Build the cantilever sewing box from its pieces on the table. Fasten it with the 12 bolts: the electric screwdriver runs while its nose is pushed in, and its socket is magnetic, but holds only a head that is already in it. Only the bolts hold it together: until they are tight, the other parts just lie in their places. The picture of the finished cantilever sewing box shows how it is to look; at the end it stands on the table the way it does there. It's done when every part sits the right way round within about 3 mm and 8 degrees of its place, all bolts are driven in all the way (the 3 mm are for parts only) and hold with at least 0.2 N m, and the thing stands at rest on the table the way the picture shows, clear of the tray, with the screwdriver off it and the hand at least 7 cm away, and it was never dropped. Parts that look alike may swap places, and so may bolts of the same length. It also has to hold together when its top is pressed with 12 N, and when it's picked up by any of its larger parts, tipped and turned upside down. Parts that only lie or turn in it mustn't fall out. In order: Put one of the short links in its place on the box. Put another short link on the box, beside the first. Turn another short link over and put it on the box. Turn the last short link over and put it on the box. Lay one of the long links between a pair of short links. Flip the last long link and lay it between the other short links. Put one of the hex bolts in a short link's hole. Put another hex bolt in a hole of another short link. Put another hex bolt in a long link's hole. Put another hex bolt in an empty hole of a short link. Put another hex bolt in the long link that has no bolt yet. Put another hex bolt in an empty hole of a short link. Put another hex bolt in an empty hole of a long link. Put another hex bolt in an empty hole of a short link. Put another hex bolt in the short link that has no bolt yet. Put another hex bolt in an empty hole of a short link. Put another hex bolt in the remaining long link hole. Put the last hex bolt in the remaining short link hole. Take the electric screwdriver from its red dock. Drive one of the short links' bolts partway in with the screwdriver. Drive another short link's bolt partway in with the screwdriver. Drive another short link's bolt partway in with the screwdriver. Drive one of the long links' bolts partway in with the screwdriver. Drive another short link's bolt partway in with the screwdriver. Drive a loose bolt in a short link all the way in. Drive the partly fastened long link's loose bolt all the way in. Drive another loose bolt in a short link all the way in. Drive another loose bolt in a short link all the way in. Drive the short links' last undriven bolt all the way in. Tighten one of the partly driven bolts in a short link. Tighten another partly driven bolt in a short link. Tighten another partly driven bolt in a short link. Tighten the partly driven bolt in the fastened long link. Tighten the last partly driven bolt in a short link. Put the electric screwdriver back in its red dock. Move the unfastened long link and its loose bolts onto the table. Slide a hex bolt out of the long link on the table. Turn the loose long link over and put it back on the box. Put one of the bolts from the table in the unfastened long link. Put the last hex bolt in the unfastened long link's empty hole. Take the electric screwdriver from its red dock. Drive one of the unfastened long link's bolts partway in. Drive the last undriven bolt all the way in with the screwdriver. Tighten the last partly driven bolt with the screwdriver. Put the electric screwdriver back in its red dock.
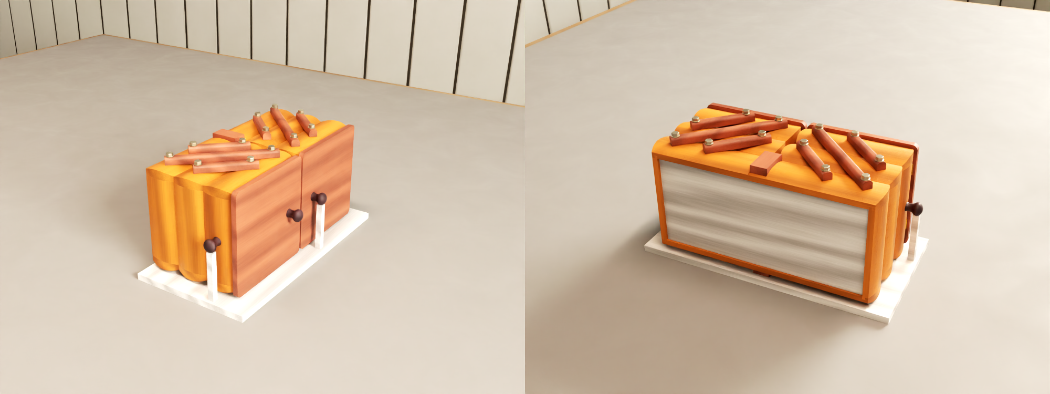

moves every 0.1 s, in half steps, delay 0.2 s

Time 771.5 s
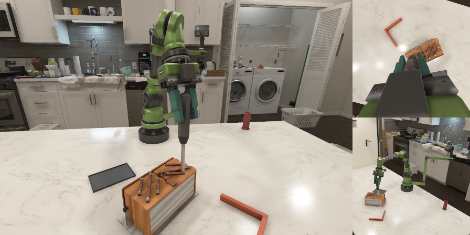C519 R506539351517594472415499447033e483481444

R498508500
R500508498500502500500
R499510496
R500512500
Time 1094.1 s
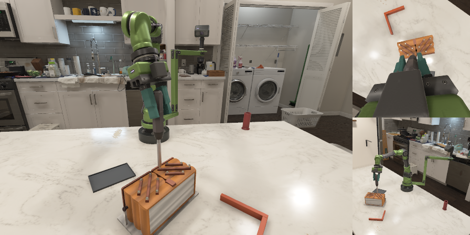C519 R490539356526594476432500427033e476479448

hold
R500508500
hold
R500502500
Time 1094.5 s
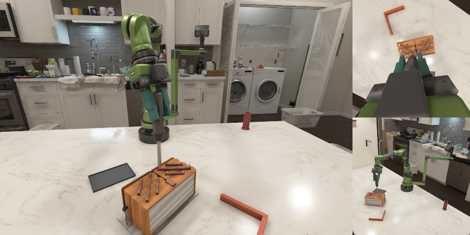C519 R490540356526594476432500427033e476479447

R500498500
R500498500
R498498500
hold
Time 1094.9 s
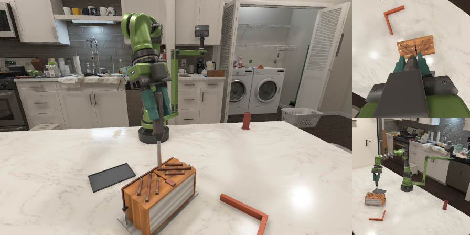C519 R490539356526594476432500427033e476479447

hold
R500498500
hold
R500498500500500502500
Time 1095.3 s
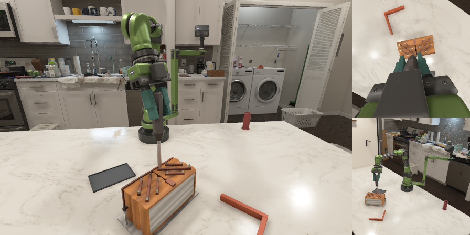C519 R489539356526594476432500427033e476479447

hold
hold
hold
hold
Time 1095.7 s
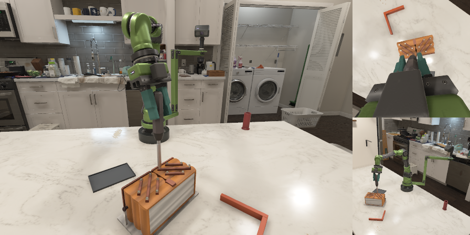C519 R490539356525594476432500427033e476479447

hold
R498500498
R500500500
hold
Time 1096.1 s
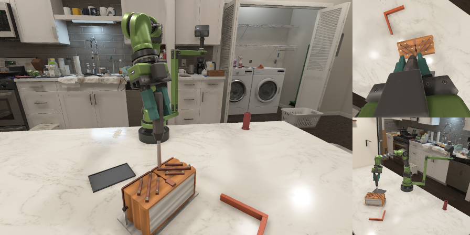C519 R490539356525594476432500427033e476479447

R500500502
R498500502
hold
R496500499
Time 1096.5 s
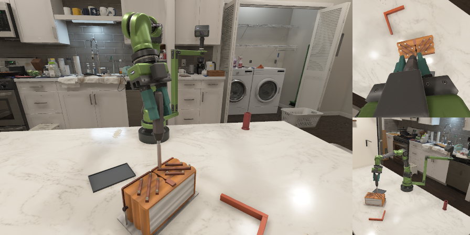C519 R490539356526594476432500427033e476479447

R498500498
R499500496
R502500498
R502500502
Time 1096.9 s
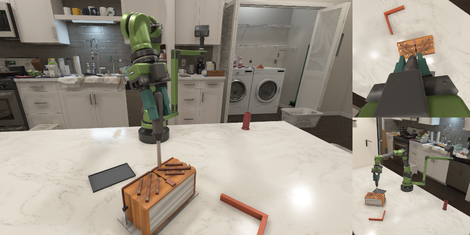C519 R489539356526594477432500427033e476479447

R501500504
R499500504
R498504500
R500506498
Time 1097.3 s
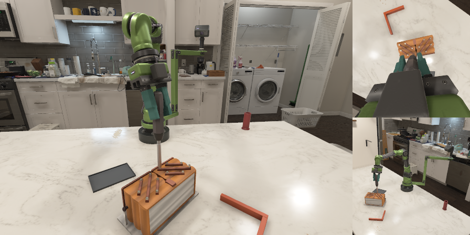C519 R490539356525594476432500427033e476479448

R500510498
R500512500
hold
hold
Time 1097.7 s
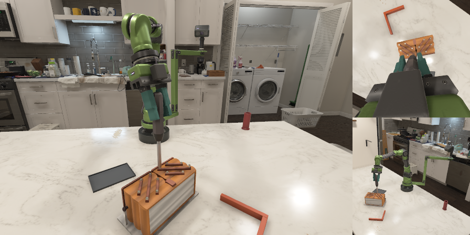C519 R490540356526594476432500427033e476479447

R498508500
hold
hold
R500508498
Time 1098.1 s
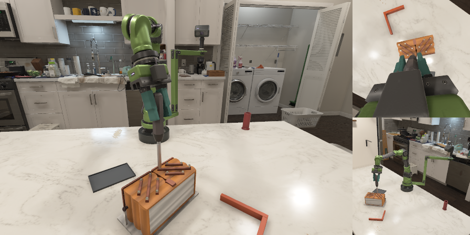C519 R490540356526594476432500427033e476479447

hold
R500508500
R498508500
hold
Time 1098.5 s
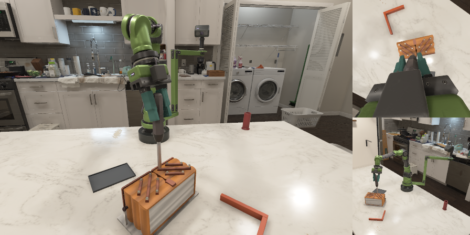C519 R490540356526594477432500427033e476479447

hold
hold
R500508500
R500510500
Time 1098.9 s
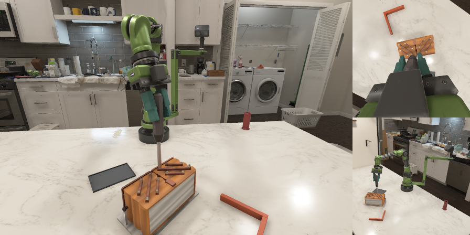C519 R490540356526594476432500427033e476479447

hold
hold
R498504500
R498500498
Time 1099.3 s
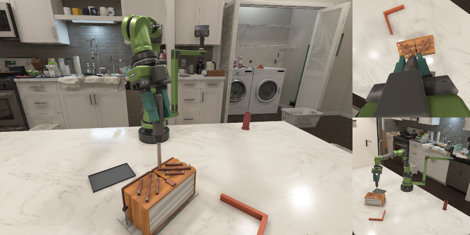C519 R490541356526594476432500427033e476479447

R497500496502502500500
R495504495504502499500
R501504496503500504500
R508504501499500508500
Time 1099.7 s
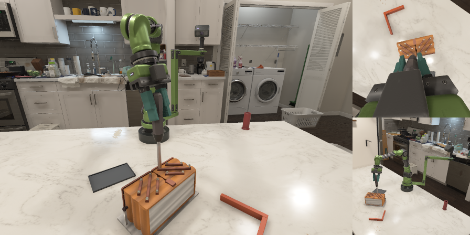C519 R489540356526594477432502427033e476479446

R505504507495500507500
R500504510494500501500
R493504507495500497500
R490502502499500496500
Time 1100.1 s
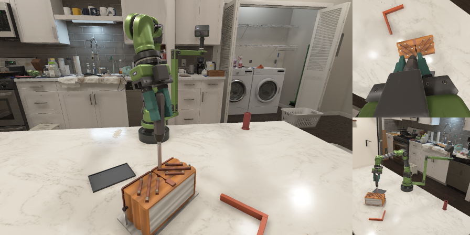C519 R490540357524594475432498427033e476479448

R495500497504500497500
R503500493505500503500
hold
hold
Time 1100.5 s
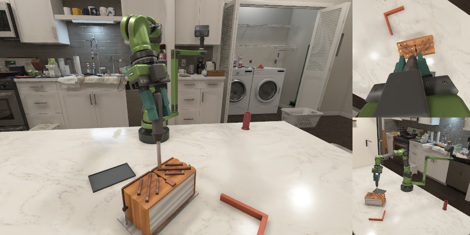C519 R489540356526593476432500427033e475479448

hold
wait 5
R500498500
R498496500
R498492500
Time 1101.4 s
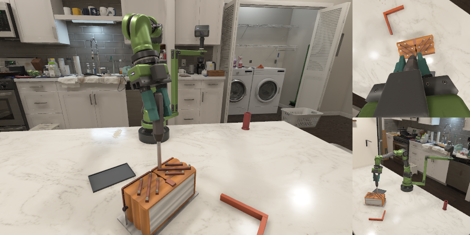C519 R490540356525594476432500427033e476479447

R498488500
R498488500
R500494500
hold
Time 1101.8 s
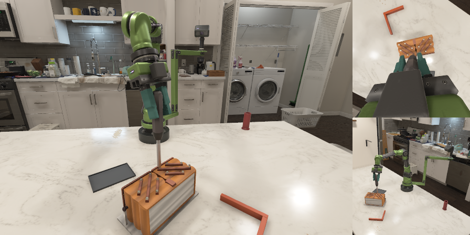C519 R489538356525594476432500427033e476479447

hold
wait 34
R500496500
R502490500
R510482500
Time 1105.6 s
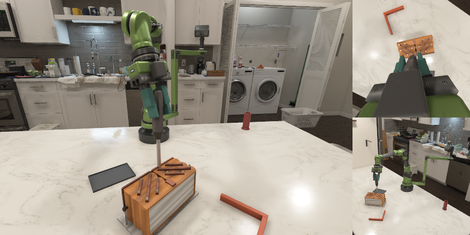C519 R489538356525594476432500427033e476479447

R527478501
R551480501500502500500
R570486503
R576492504500502500500
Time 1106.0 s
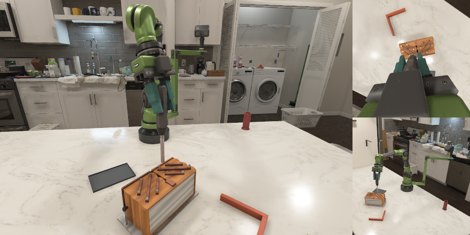C519 R493535356525594476431500427033e476479447

R570498503500502498500
R551500503500502498500
R531500500500502500500
R514500499
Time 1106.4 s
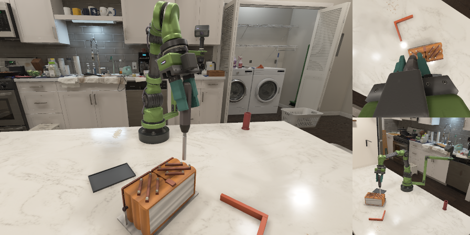C519 R509534357525594476430500428033e480479447

hold
hold
R500498502
hold
R500498500
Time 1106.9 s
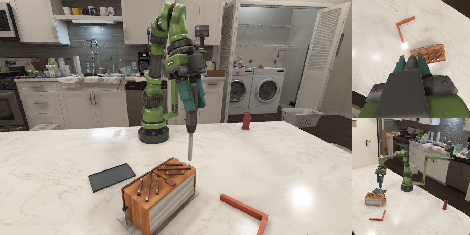C519 R512534357524594476430500429033e481480447

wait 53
R500500500
R497508505
R495514507
R497512505
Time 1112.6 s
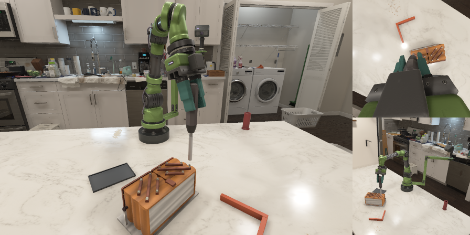C519 R512534357524594476430500429033e481480447

R500506502
R500504500
R500504500
R500502500
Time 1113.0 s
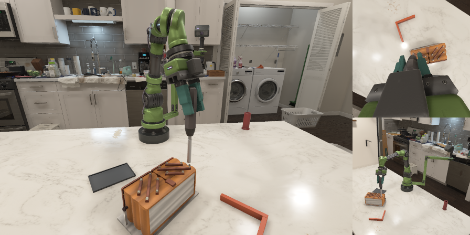C519 R511537358525594476430500429033e480479448

R500500500
R500502500
hold
hold
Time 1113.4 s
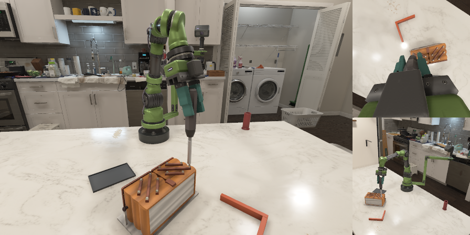C519 R511537358524594476430500429033e481479448

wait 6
R502500500
R502502500
R502506500
R500510500
R498514500
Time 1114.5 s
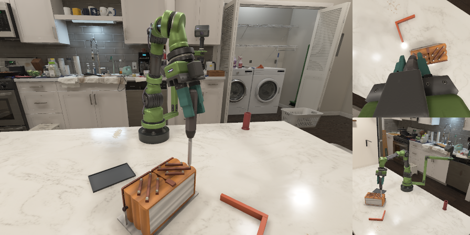C519 R512538358524594476430500429033e481479447

R498514502
hold
R500510502
hold
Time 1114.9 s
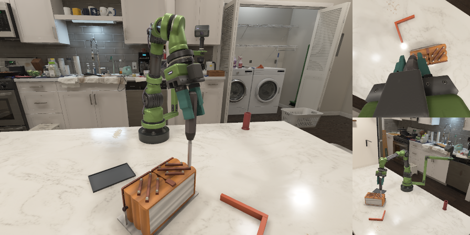C519 R511539357525594475430499429033e481479447

R498504500
R498498500
R498498500
hold
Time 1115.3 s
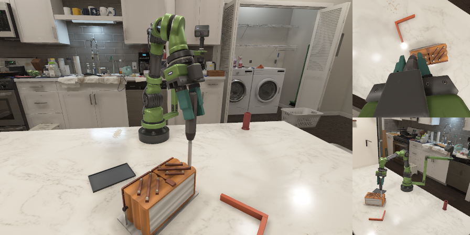C519 R511539358525594475430500429033e481479447

hold
hold
hold
hold
hold
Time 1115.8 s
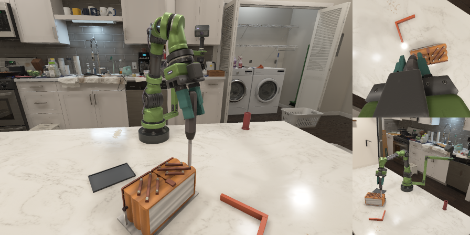C519 R511539357525594475430500429033e481479447

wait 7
R500502502500502502500
hold
R498502502
R496502501
R498502498502502502500
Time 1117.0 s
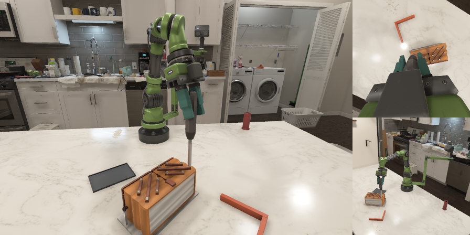C519 R511539358525594475429500430033e480479448

hold
R502502498500502502500
R502502500
R503502504500502502500
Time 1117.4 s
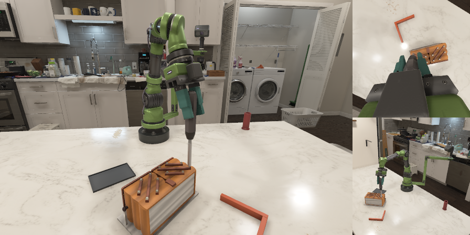C519 R511539357524594475428500431033e481479448

R501502504
R497502505
R496506501
R498508498502502502500
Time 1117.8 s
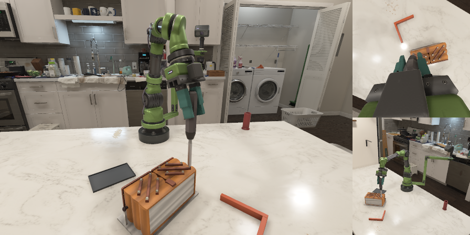C519 R511539358524594474427499431033e480479448

R502510500
R502512500
R500512502
hold
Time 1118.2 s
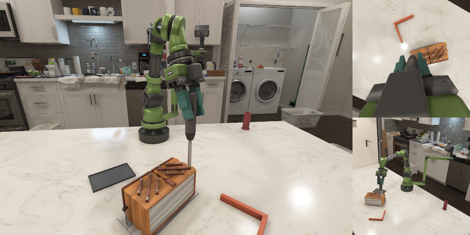C519 R511540358524594474427500432033e480479448

hold
R500508500
hold
R500508498
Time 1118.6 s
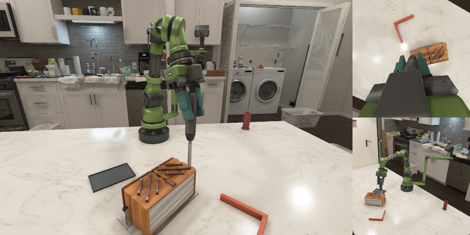C519 R511540358524594474427500432033e480479448

hold
R500508500
hold
R500510502
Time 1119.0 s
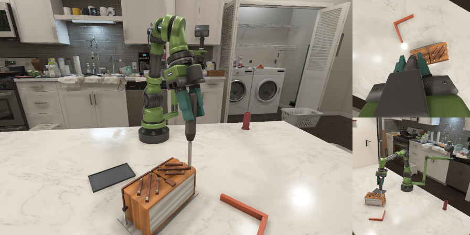C519 R511540357524594474427500432033e481479448

hold
R500508500
hold
hold
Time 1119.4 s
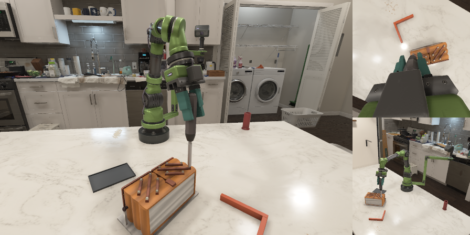C519 R511540357524594474427500432033e481479448

hold
hold
hold
hold
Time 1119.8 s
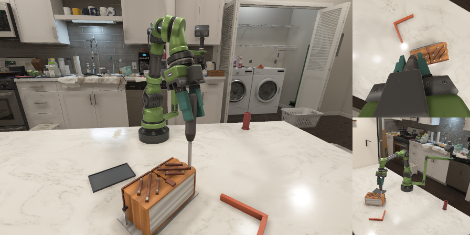C519 R511540357524594474427500432033e481479448

hold
hold
R500508502
hold
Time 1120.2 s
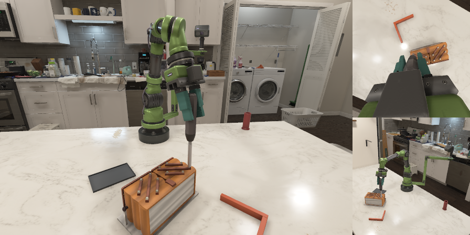C519 R511541357524594474427500432033e481479448

hold
R500508500
hold
R500508500
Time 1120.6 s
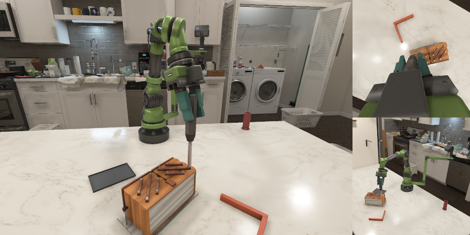C519 R511541358524594474427500432033e481479448

hold
R500510500
hold
hold
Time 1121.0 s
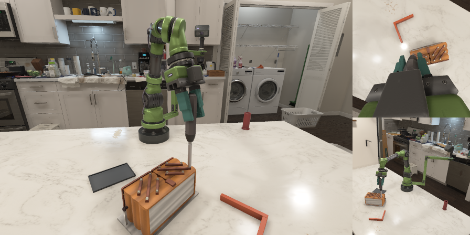C519 R511541357524594474427500432033e481479448

hold
hold
hold
hold
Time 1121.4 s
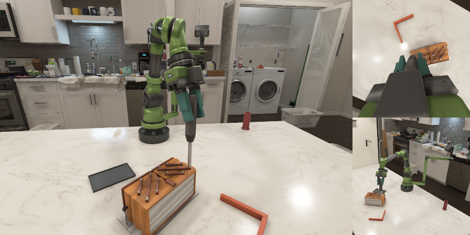C519 R511541357524594474427500432033e481479448

hold
R500508500
hold
R502508500
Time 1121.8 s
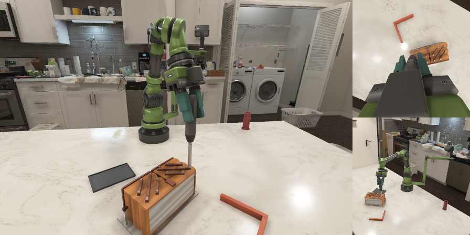C519 R511541357524594474427500432033e481479448

R500508500
R500508500500502500500
hold
R500508500
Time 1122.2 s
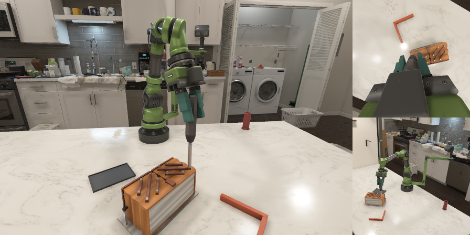C519 R511541357524594474427500432033e481479448

hold
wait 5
R500502502
R500498502
R502498502502496502500
